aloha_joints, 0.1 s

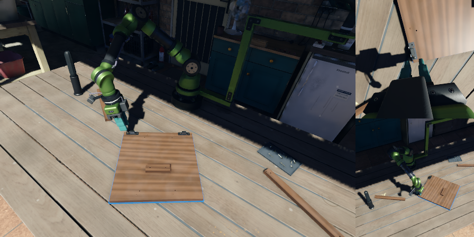R joints 55 50 60 100 -57 77 -131, 395 -61 58, -14 18 -97, 82 58 -1, 22. Camera 792 431 593, -67 -40 -62, -57 82 8
[0.966, 0.870, 1.054, 1.748, -0.998, 1.344, -2.280, 0.23]

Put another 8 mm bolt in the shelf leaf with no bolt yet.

[0.968, 0.868, 1.062, 1.747, -1.001, 1.352, -2.278, 0.23]
